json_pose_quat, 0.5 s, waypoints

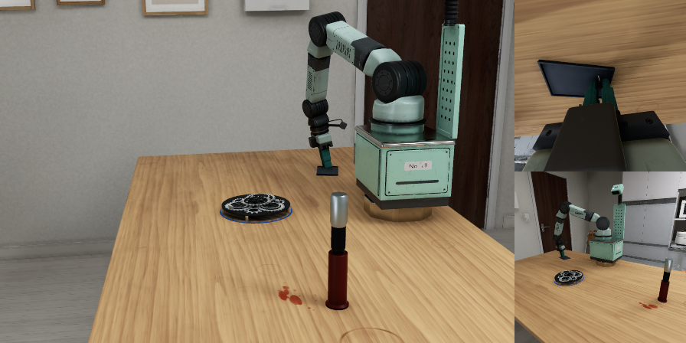R 91 -514 20, -21 -1 -98, 7 -100 0, 11. Camera 613 1656 594, -11 -96 -26, -99 12 -2
{"arm": {"position": [0.091, -0.514, 0.020], "rotation": [0.002, 0.994, 0.037, -0.104], "gripper": 0.011}}

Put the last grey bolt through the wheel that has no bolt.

{"arm": {"position": [0.091, -0.514, 0.018]}}
